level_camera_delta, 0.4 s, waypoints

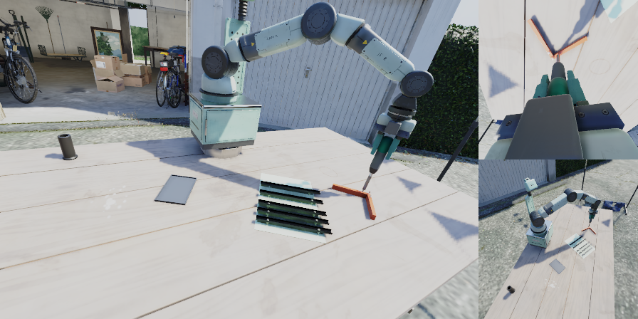R 506 266 645, -1 100 0, -76 -1 65, 34. Camera 451, 5 47 88, 99 -11 0

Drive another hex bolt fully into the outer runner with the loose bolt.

R498499501500500499466
